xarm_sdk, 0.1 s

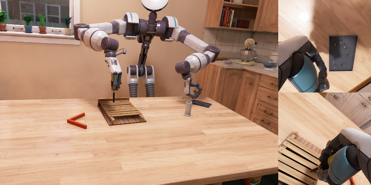R 795 -456 187, -14 -4 -99, 99 8 -14, 20, tips 22 39 153, 34 78 154, 9 80 154. L 707 209 96, 26 89 -38, 4 38 92, 0, tips 24 -50 133, 28 -65 135, 9 -55 88. Base. Camera 2050 -702 539, -91 30 -29, 29 96 8
right.set_servo_cartesian([795.3, -456.2, 186.7, -172.0, 1.7, 94.8])
right.set_gripper_position(142)
right.move_thumb(22.3, 38.7, 152.7)
right.move_index(34.0, 77.8, 154.5)
right.move_middle(9.2, 80.2, 153.7)
left.set_servo_cartesian([707.1, 209.1, 96.0, 112.4, 3.6, 165.3])
left.set_gripper_position(0)
left.move_thumb(23.7, -49.5, 133.1)
left.move_index(27.8, -64.7, 135.4)
left.move_middle(8.9, -54.6, 87.8)
base.move(0.0, 0.0, 0.0)

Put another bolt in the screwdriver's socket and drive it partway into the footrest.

right.set_servo_cartesian([792.6, -480.3, 165.7, -172.6, 3.6, 95.4])
right.set_gripper_position(39)
right.move_thumb(23.0, 62.5, 144.7)
right.move_index(32.2, 68.7, 151.6)
right.move_middle(8.1, 67.1, 148.6)
left.set_servo_cartesian([698.8, 217.6, 90.0, 118.3, -4.2, 163.7])
left.move_thumb(24.0, -51.2, 132.1)
left.move_index(27.8, -63.6, 134.6)
left.move_middle(8.9, -54.7, 87.9)
